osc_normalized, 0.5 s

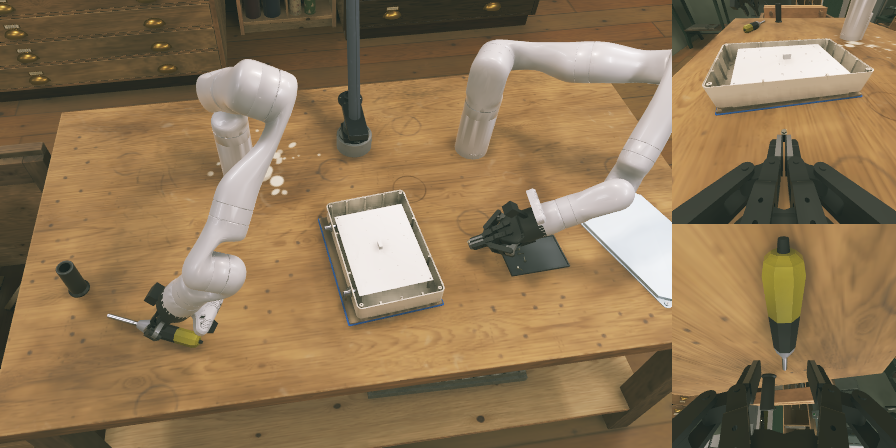R 533 -509 78, -24 -52 -82, 91 -42 1, 52. L 424 231 59, -7 -87 -49, -100 8 1, 2. Camera 1148 -213 1131, -61 8 -79, 14 99 0

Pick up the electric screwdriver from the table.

[0.000, 0.001, 0.000, 0.000, 0.000, 0.000, -0.22, -0.012, -0.028, 0.003, -0.055, 0.004, 0.105, 1.00]
